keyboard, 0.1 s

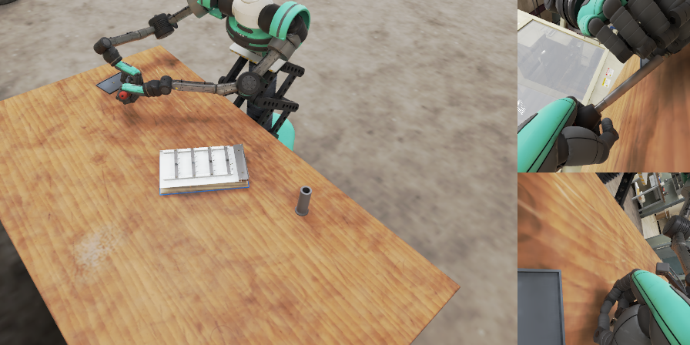R -487 1109 1470, 4 92 -40, 99 1 12, 0, tips 18 40 106, 19 52 108, 7 44 67, -10 42 59, -21 41 54. L -509 1080 1329, -58 74 -35, 81 46 -37, 0, tips 35 -64 103, 20 -38 67, 6 -36 67, -10 -33 64, -22 -31 61. Base. Camera 1115, 4 74 67, 100 -6 0

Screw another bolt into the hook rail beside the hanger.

-
